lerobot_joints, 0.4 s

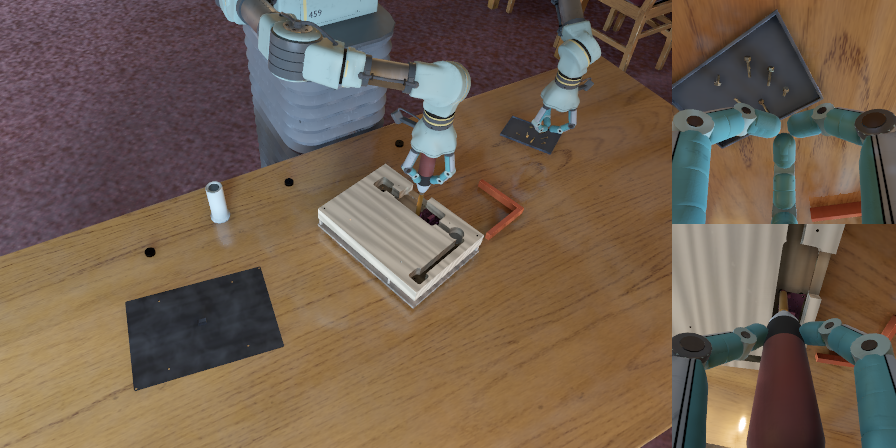R joints 97 6 -102 66 -108 99 123, 576 -2 184, -1 1 -100, 8 100 1, 26, tips 0 -22 145, 20 11 146, -15 8 144. L joints 98 62 -126 85 -103 73 30, 479 471 58, 0 0 -100, 87 49 0, 8, tips 0 12 132, 10 -6 132, -10 -6 132. Torso joints 351. Base. Camera 1208 -555 1002, -56 30 -77, 45 89 1
{"right_j1.pos": 97.0, "right_j2.pos": 6.4, "right_j3.pos": -102.1, "right_j4.pos": 66.3, "right_j5.pos": -108.4, "right_j6.pos": 98.8, "right_j7.pos": 122.5, "right_grip.pos": 18, "right_thumb_x.pos": 0.0, "right_thumb_y.pos": -22.2, "right_thumb_z.pos": 144.8, "right_index_x.pos": 20.0, "right_index_y.pos": 10.9, "right_index_z.pos": 145.6, "right_middle_x.pos": -15.3, "right_middle_y.pos": 8.3, "right_middle_z.pos": 144.1, "left_j1.pos": 98.3, "left_j2.pos": 62.0, "left_j3.pos": -126.1, "left_j4.pos": 85.4, "left_j5.pos": -103.2, "left_j6.pos": 72.6, "left_j7.pos": 29.6, "left_grip.pos": 5, "left_thumb_x.pos": 0.0, "left_thumb_y.pos": 12.0, "left_thumb_z.pos": 132.3, "left_index_x.pos": 10.1, "left_index_y.pos": -6.2, "left_index_z.pos": 132.4, "left_middle_x.pos": -10.4, "left_middle_y.pos": -5.7, "left_middle_z.pos": 132.4, "t1.pos": 351.1, "forward.pos": 0.0, "left.pos": 0.0, "turn_left.pos": 0.0}

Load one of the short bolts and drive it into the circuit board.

{"right_j1.pos": 97.0, "right_j2.pos": 6.6, "right_j3.pos": -102.1, "right_j4.pos": 66.8, "right_j5.pos": -108.5, "right_j6.pos": 98.7, "right_j7.pos": 122.9, "right_grip.pos": 8, "right_thumb_x.pos": 1.0, "right_thumb_y.pos": 3.6, "right_thumb_z.pos": 130.0, "right_index_x.pos": -10.1, "right_index_y.pos": -11.3, "right_index_z.pos": 122.6, "right_middle_x.pos": 6.5, "right_middle_y.pos": -4.1, "right_middle_z.pos": 129.2, "left_j1.pos": 98.4, "left_j2.pos": 62.1, "left_j3.pos": -126.1, "left_j4.pos": 85.5, "left_j5.pos": -103.3, "left_j6.pos": 72.6, "left_j7.pos": 29.7, "left_grip.pos": 6, "left_thumb_x.pos": 0.0, "left_thumb_y.pos": 11.5, "left_thumb_z.pos": 132.3, "left_index_x.pos": 9.6, "left_index_y.pos": -5.8, "left_index_z.pos": 132.4, "left_middle_x.pos": -10.4, "left_middle_y.pos": -5.7, "left_middle_z.pos": 132.7, "t1.pos": 351.1, "forward.pos": 0.0, "left.pos": -0.2, "turn_left.pos": 0.0}
